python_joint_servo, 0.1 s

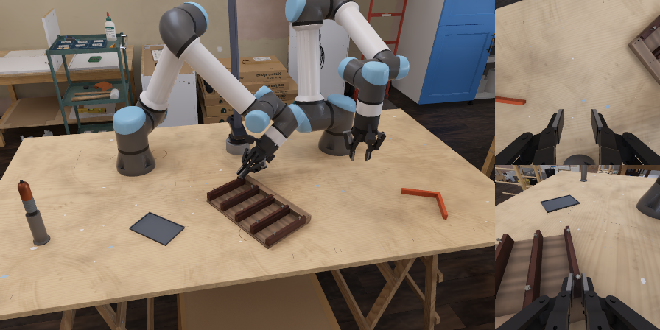R joints 62 28 103 92 124 -34, 269 -27 824, 24 -73 -64, -95 -31 0, 11. L joints -8 -15 126 112 89 -23, 430 330 951, 0 0 -100, -26 -97 0, 40. Camera 1469 -268 1615, -83 18 -53, 20 98 1
right.servo_j([1.082, 0.488, 1.799, 1.600, 2.156, -0.590])
right.gripper.move(0.011)
left.servo_j([-0.131, -0.263, 2.207, 1.953, 1.554, -0.393])
left.gripper.move(0.040)

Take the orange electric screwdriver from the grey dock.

right.servo_j([1.086, 0.468, 1.772, 1.545, 2.147, -0.578])
right.gripper.move(0.015)
